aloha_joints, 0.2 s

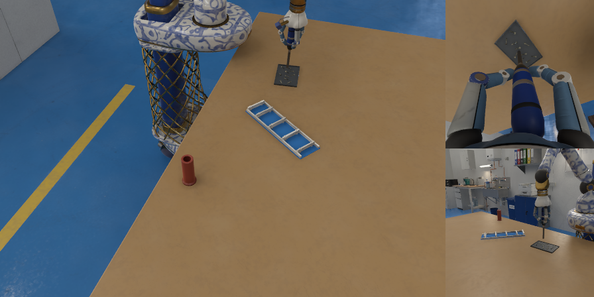R joints 54 30 49 117 -26 47 -107, 440 -86 163, -2 6 -100, -44 90 6, 19, tips 0 -17 144, 21 12 146, -9 5 145. Torso joints 534. Base. Camera 670 -1578 1056, -24 67 -71, 95 33 -1
[0.951, 0.518, 0.847, 2.049, -0.460, 0.813, -1.864, 0.13, 0.000, -0.017, 0.144, 0.021, 0.012, 0.146, -0.009, 0.005, 0.145, 0.534, 0.000, 0.000, 0.000]

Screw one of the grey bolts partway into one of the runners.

[1.028, 0.553, 0.887, 2.048, -0.509, 0.838, -2.091, 0.12, -0.001, 0.012, 0.124, -0.009, -0.012, 0.124, 0.019, -0.014, 0.119, 0.534, 0.000, 0.000, 0.000]
